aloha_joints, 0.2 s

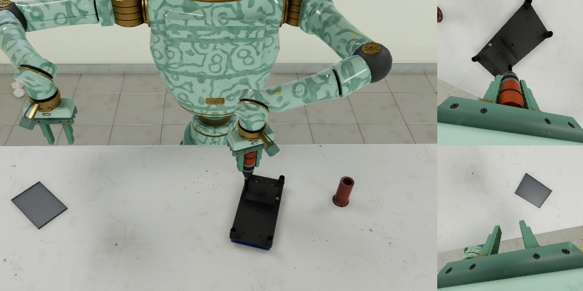R joints 97 80 -87 116 127 -112 72, 399 -401 1003, 0 0 -100, 0 -100 0, 40. L joints 101 27 -107 111 113 -89 129, 416 87 921, -1 0 -100, 33 -94 0, 37. Torso joints 323. Base. Camera 1160 -12 1772, -69 2 -72, 1 100 1
[1.755, 0.475, -1.871, 1.937, 1.969, -1.545, 2.247, 0.34, 1.688, 1.402, -1.521, 2.027, 2.224, -1.958, 1.261, 0.36, 0.323, 0.000, 0.000, 0.000]

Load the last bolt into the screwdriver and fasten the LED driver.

[1.757, 0.471, -1.876, 1.936, 1.967, -1.549, 2.253, 0.00, 1.688, 1.401, -1.521, 2.027, 2.225, -1.959, 1.261, 0.36, 0.323, 0.000, 0.000, 0.000]
